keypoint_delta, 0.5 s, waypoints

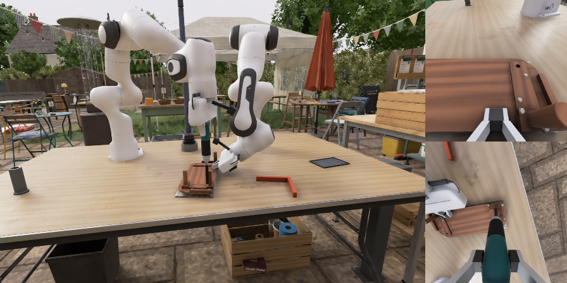R -29 148 726, 1 100 0, -26 0 -97, 31. L 0 346 916, -85 52 8, 10 1 99, 0. Camera 380, -1 25 97, 100 3 0

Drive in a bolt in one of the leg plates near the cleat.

R500501500497500491502500509 L500505502501502504500502495
